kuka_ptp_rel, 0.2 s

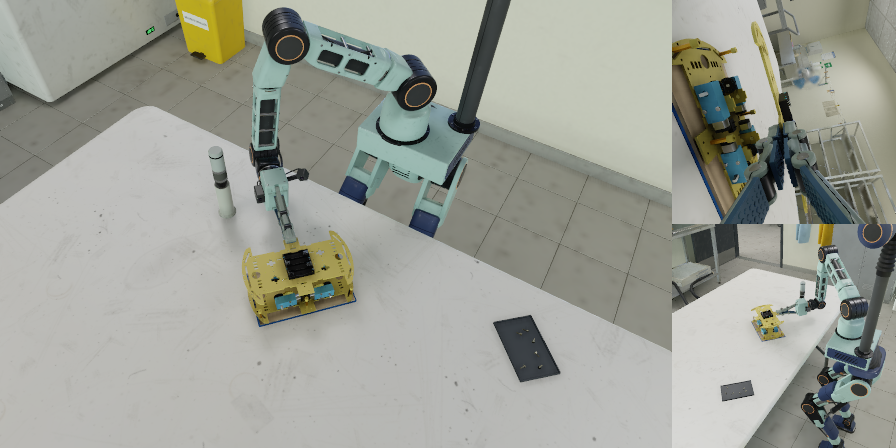R joints 41 56 -4 118 87 89 95, 489 -63 864, 65 75 -7, 3 7 100, 2. Torso joints 279. Base. Camera 1087 396 1830, -55 -31 -77, -52 85 3

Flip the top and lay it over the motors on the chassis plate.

PTP_REL {A1 0.36, A2 4.69, A3 0.60, A4 -2.03, A5 0.47, A6 0.05, A7 -1.87}
GRIP(0.0)
